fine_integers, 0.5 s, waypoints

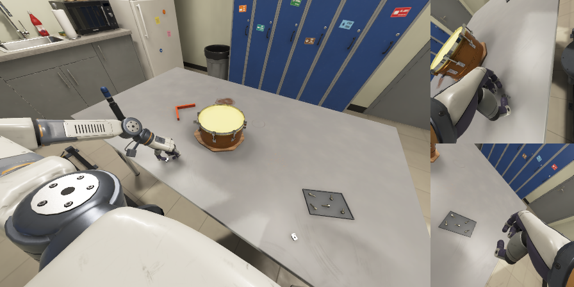R 471 -338 264, 1 -1 -100, 97 26 1, 11, tips 17 29 107, 17 66 108, 7 43 74, -10 40 66, -21 39 60. L 340 437 4, 0 -1 -100, -66 75 0, 14, tips 18 -27 107, 18 -67 108, 6 -44 74, -10 -40 66, -21 -39 59. Base. Head 32 48. Camera 117 43 553, 57 36 -74, 54 -84 0
47074,-33787,26378,19075,24767,-47,1079,1731,2856,10653,1736,6566,10814,655,4303,7376,-973,3995,6584,-2104,3899,5953,34034,43656,385,11147,-29300,70,1364,1758,-2664,10652,1770,-6704,10816,639,-4351,7412,-982,-4032,6567,-2099,-3925,5915,0,0,0,5657,8312

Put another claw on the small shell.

47075,-33804,26366,19075,24761,-47,1085,1731,2829,10636,1746,6527,10806,654,4323,7359,-982,4018,6535,-2077,3896,5952,34742,42844,731,11158,-29319,44,1379,1751,-2647,10653,1772,-6709,10812,640,-4353,7422,-985,-4030,6572,-2149,-3933,5859,0,23,0,5652,8311
